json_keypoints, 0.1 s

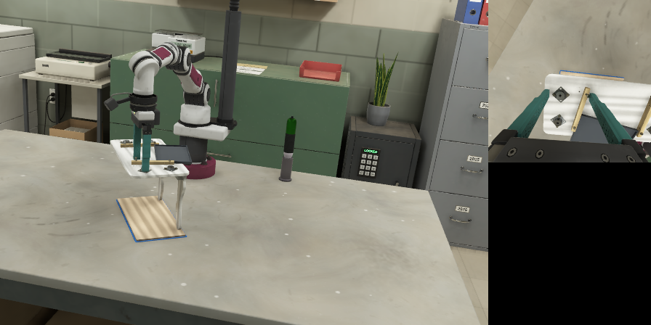R 541 8 212, -1 -1 -100, -82 -57 1, 80. Camera 1778 473 669, -94 -15 -32, -19 98 9
{"arm": {"points": [541.8, 9.0, 331.8, 581.9, 37.0, 211.3, 499.9, -20.3, 212.2]}}

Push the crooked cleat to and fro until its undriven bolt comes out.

{"arm": {"points": [540.7, 9.1, 326.0, 581.3, 36.9, 205.6, 499.3, -20.3, 206.3]}}
